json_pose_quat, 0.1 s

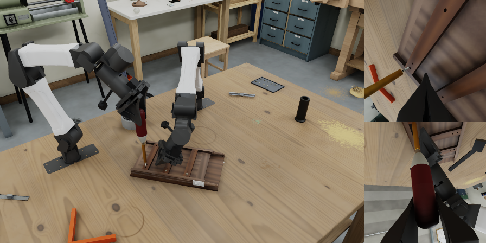R 297 -108 229, 56 43 -71, -61 79 0, 35. L 312 -71 36, -9 -58 -81, 42 71 -56, 0. Camera 1027 -464 782, -67 47 -58, 59 81 -2
{"right": {"position": [0.297, -0.108, 0.229], "rotation": [0.361, -0.300, 0.874, 0.125], "gripper": 0.035}, "left": {"position": [0.312, -0.071, 0.036], "rotation": [0.023, 0.222, 0.924, -0.309], "gripper": 0.000}}

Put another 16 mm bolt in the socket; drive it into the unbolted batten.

{"right": {"position": [0.299, -0.110, 0.228], "rotation": [0.361, -0.300, 0.874, 0.124], "gripper": 0.030}}
